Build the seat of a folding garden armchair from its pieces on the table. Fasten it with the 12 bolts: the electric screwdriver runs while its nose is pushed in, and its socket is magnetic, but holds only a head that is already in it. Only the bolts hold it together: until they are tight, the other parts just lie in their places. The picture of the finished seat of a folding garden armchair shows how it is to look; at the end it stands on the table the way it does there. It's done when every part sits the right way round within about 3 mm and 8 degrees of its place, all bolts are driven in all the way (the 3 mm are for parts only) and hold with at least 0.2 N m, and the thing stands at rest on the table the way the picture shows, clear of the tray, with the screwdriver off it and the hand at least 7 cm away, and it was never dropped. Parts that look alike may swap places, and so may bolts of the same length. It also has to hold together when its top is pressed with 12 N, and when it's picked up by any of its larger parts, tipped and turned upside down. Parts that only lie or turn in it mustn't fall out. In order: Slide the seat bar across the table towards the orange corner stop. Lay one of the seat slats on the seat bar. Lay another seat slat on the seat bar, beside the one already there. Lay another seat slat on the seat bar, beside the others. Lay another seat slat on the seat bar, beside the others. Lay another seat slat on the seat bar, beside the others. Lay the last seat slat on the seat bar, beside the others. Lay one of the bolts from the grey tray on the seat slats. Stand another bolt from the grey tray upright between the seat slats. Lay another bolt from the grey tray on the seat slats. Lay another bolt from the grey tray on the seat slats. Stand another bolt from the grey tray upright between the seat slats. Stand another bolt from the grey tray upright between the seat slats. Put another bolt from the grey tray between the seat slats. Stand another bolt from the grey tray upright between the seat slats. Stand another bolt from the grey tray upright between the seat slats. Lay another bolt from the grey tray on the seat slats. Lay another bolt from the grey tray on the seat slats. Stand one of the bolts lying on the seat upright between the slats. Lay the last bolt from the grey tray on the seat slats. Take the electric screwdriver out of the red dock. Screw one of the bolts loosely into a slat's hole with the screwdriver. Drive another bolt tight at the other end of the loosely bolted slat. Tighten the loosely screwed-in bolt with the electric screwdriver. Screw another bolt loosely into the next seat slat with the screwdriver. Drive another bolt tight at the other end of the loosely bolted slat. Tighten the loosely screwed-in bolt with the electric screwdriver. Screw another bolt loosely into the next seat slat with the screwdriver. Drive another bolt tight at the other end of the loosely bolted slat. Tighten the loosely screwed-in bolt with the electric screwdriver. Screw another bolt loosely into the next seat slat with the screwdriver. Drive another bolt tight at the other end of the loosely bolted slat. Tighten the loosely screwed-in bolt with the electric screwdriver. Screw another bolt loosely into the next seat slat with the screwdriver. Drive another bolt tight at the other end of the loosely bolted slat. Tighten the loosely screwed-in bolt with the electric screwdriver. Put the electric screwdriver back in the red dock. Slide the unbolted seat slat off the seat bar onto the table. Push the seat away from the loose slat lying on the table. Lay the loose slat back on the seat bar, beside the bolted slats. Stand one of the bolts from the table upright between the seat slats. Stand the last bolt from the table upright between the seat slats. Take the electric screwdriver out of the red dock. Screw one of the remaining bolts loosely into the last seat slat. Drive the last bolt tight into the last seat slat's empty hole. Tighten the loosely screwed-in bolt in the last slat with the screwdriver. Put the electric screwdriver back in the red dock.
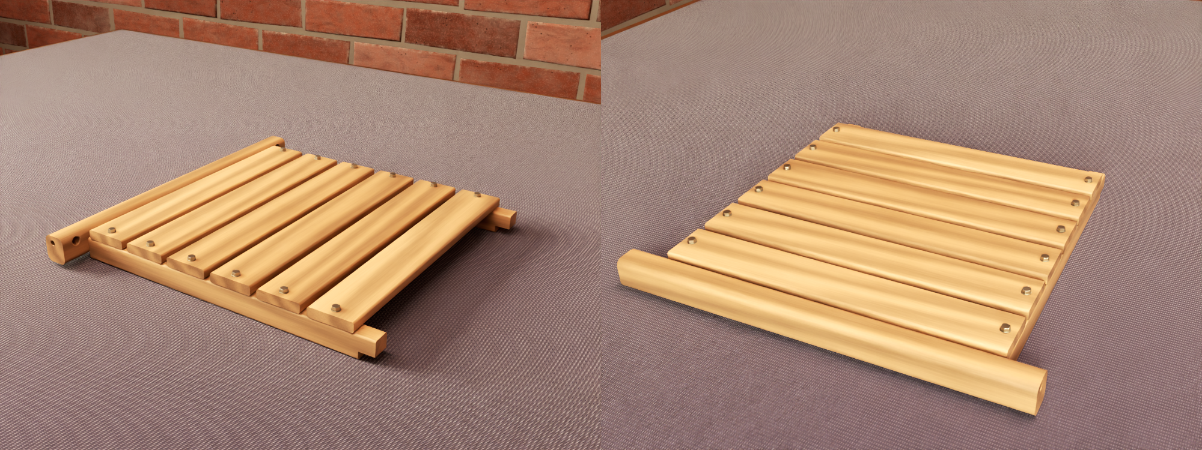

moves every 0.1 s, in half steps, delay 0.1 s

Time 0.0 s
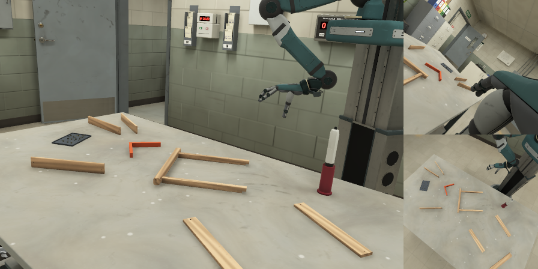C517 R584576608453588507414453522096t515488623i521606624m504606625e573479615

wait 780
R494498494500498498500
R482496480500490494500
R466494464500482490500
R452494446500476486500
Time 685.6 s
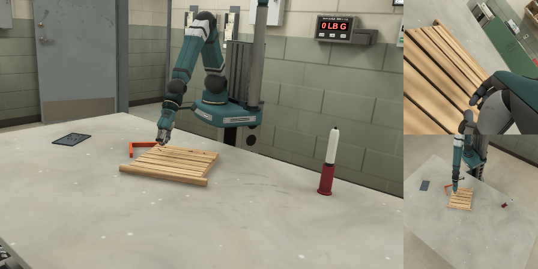C517 R478612575493600502471500404004t518534606i518561608m507544574e511496659

R576504514498502488500
R560502510498500492500
R538500504500500494500
hold
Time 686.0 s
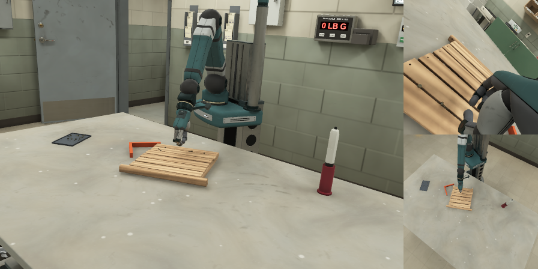C517 R495612578501600500470500405004t518534606i518561608m507544574e516493662

hold
R502502500
hold
hold
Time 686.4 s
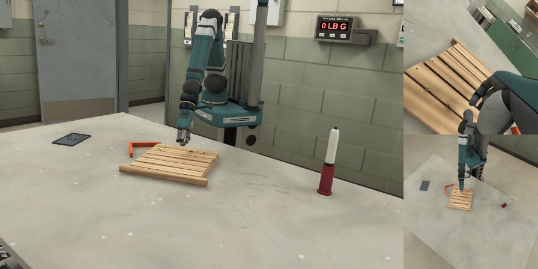C517 R496612578502600500470501405004t518534606i518561608m507544574e517493661

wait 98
Ri500499500
R486500500500500502500
R462500500500502504500t499501500
R434502498502502508500t500501499i500499499
R414504496504502510500i500499499m500500498
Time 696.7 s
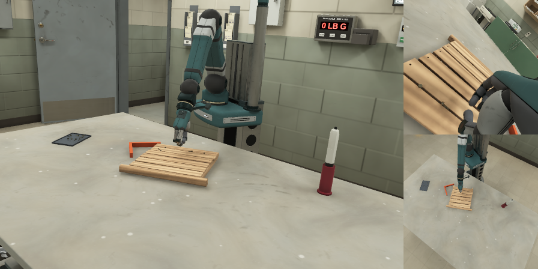C517 R491613577500600500469500405003t518534606i518560608m507544574e516493661

R406504496504502512500t500501500m500500497
R408500496502502512500
R422498496502500510500
R442498496502500508500m500500499
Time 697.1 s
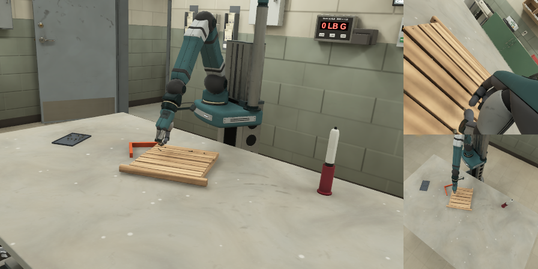C517 R471613576492600503468500405002t518535606i518559607m507544571e508497658

R464498498
hold
hold
Ri500499500
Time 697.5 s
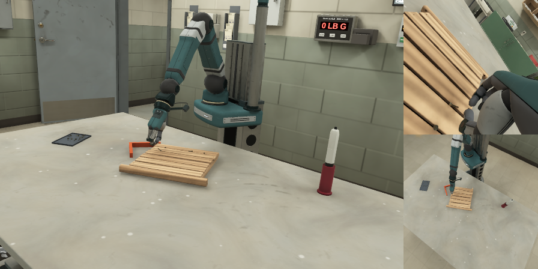C517 R467613576490599504468500405001t518535606i518559607m507544571e506498658

hold
hold
hold
Rt500501500
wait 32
Ri500499500
R504506498t500502499i500498499m500500498
R510512496500498500500m500500497
R512514496t500502499i500498499m500500497
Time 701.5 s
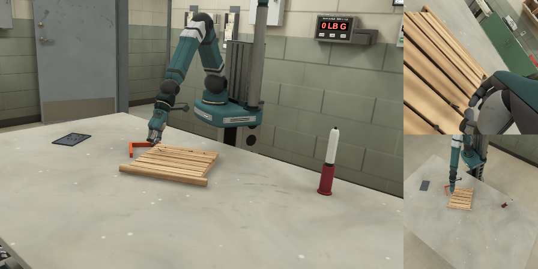C517 R468614575490599504468500405000t518537605i519557606m507544569e506498657

R510510498500498500500m500500497
R506506500t500501500
Rt500501500i500499500m500501498
Rt500501500i500499500m500501498
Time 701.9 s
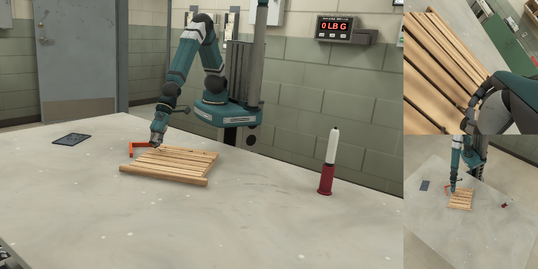C517 R469615575490599503469500405000t518538605i519556606m507544566e506498656

Rt500502499i500499500
Ri500499500
Ri500499500
Rt500501500i500499500
R500500500i500499500
Ri500499500
Rt500501500i500499500
Ri500499500
hold
Rt500501500i500499500
Ri500498500
hold
Rt500502500
hold
Ri500498499
Rt500502499
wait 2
R502504500
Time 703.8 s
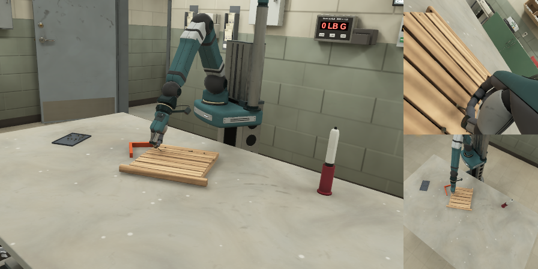C517 R469615575490599503469500405000t518541605i519553607m507545564e506498656

R502510498
R502510498
R500508500
R500504500
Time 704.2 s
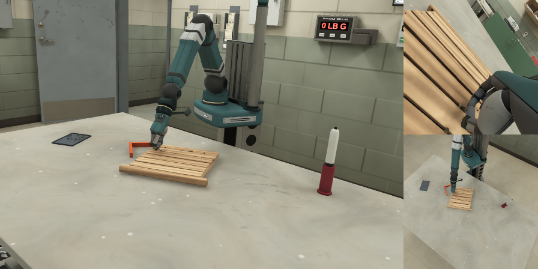C517 R469617575490599503469500405000t518541605i519553607m507545564e506499655

R498504500
R500504500
R500504502
R500504502
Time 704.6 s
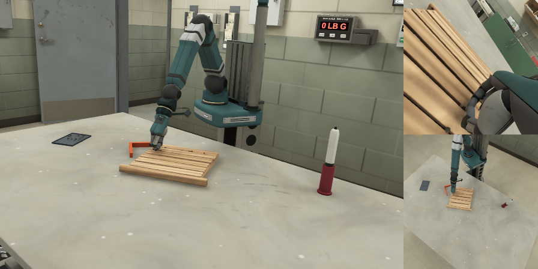C517 R469618575490599503469500405000t518541605i519553607m507545564e506500655

R500504500
hold
R500502500
Rt500502499
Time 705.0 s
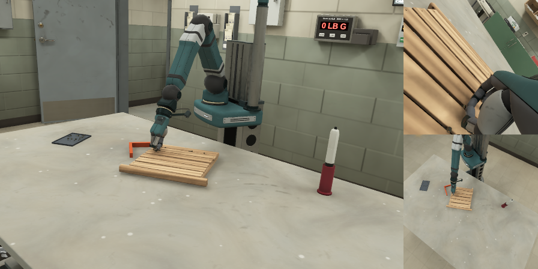C517 R469619575490599503469500405000t518541605i519552606m507545564e505500654

hold
hold
hold
hold
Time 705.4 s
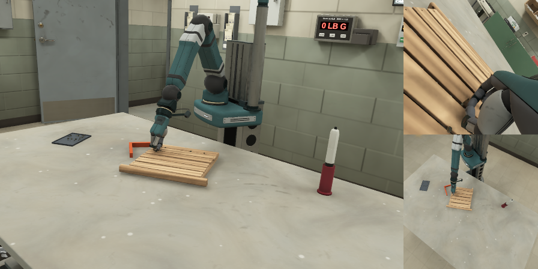C517 R469619575490599503469500405000t518541605i519552606m507545564e505500654

hold
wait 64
Rt500500499i500501500m500499502
R500498500t500496501i499505501m499499505
Rt500492501i499508501m499498508
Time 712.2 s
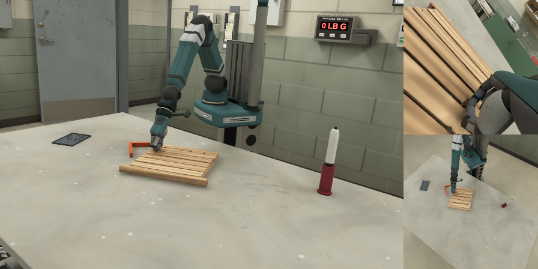C517 R469619575490599503469500405000t518541605i519552606m507544565e505500654

Ri499507501m500499507
Rm500500505
hold
Ri500501500
hold
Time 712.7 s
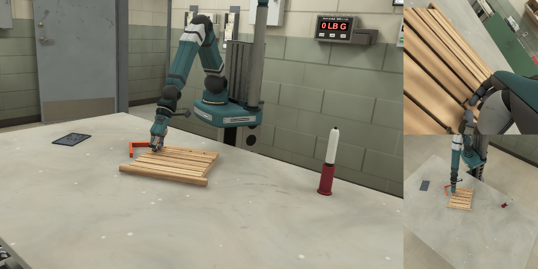C517 R469619575490599503469500405003t518534606i518561608m506543574e505500654

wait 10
R502500502
hold
R504498504
R504498504500498500500
hold
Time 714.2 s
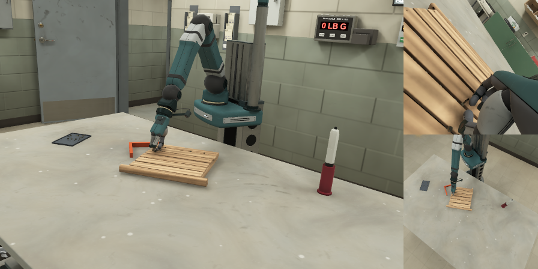C517 R470618575490599503469500405003t518534606i518561608m506543574e506500655

R502500502
R504500500
R504500498
R504500494500498500500
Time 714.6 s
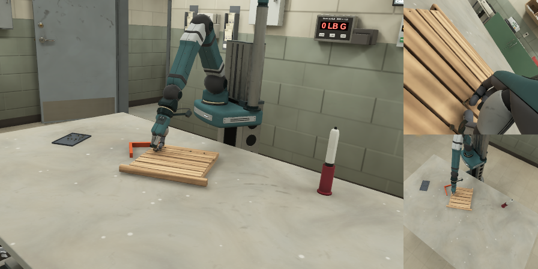C517 R470618576490599503470500405003t518534606i518561608m506543574e506499655

R504500494
R506498496
R506498498
R506498498500498500500
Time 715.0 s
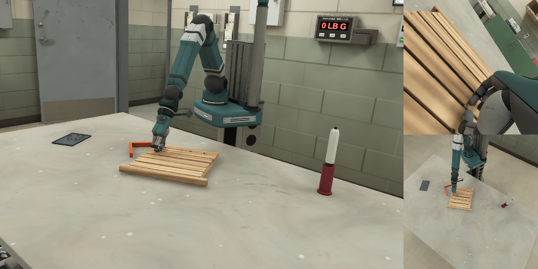C517 R471618575490599503471500404003t518534606i518561608m506543574e506500654

R504500496
R504500498
R506502500
hold
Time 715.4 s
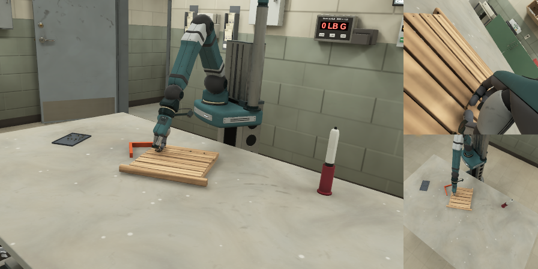C517 R472618574490599503472500404003t518534606i518561608m506543574e507500654

R502500500
hold
hold
hold
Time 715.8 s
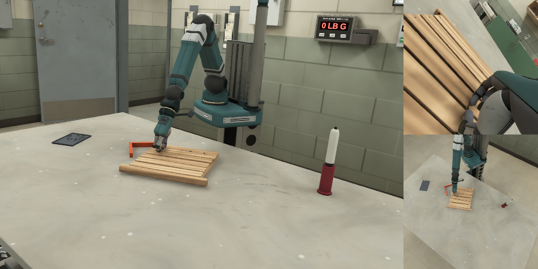C517 R473618574490599503472500404003t518534606i518561607m506543574e507500654

hold
hold
hold
hold
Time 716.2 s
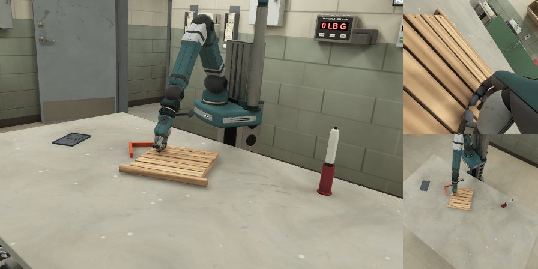C517 R473618574490599503472500404003t518534606i518561607m506543574e507500654

hold
hold
hold
hold
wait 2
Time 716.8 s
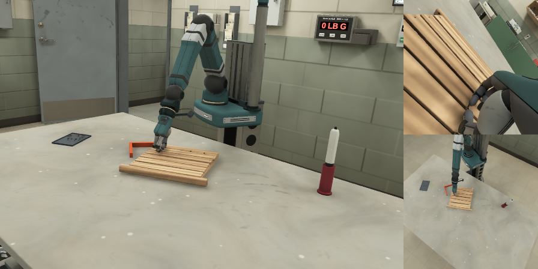C517 R473618574490599503472500404003t518534606i518561607m506543574e507500654

hold
hold
hold
hold
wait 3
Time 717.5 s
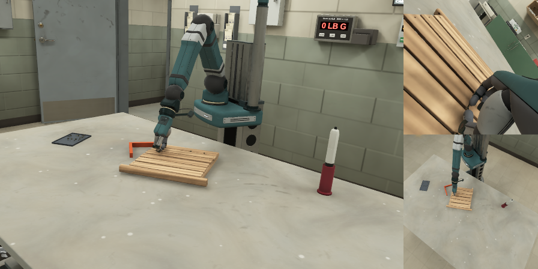C517 R473618574490599503472500404003t518534606i518561607m506543574e507500654

hold
hold
hold
hold
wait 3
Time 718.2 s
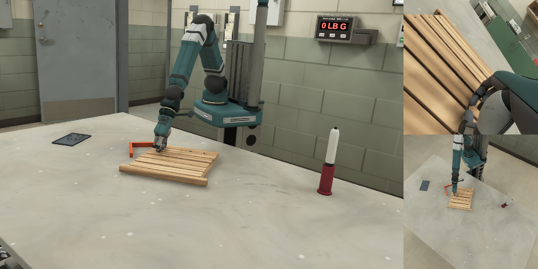C517 R473618574490599503472500404003t518534606i518561607m506543574e507500654

hold
hold
hold
hold
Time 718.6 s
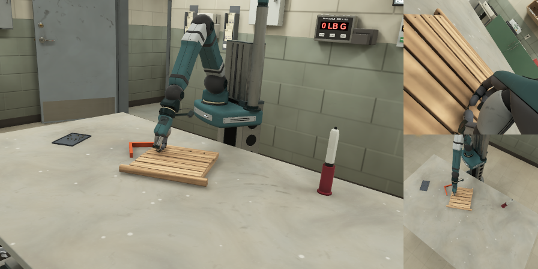C517 R473618574490599503472500404003t518534606i518561607m506543574e507500654

hold
hold
hold
hold
hold
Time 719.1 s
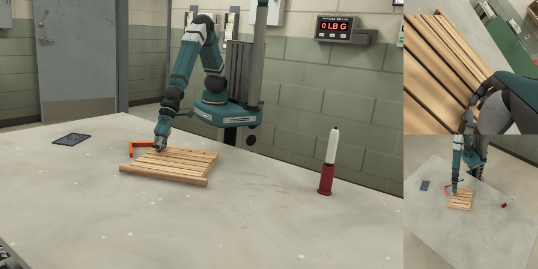C517 R473618574490599503472500404003t518534606i518561607m506543574e507500654

hold
hold
hold
hold
hold
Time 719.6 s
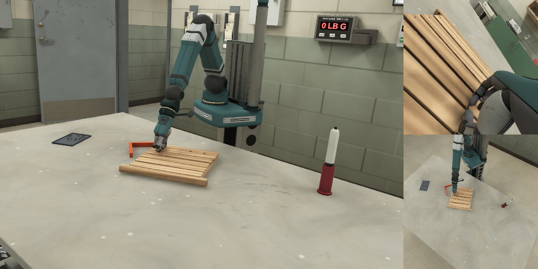C517 R473618574490599503472500404003t518534606i518561607m506543574e507500654

hold
hold
hold
hold
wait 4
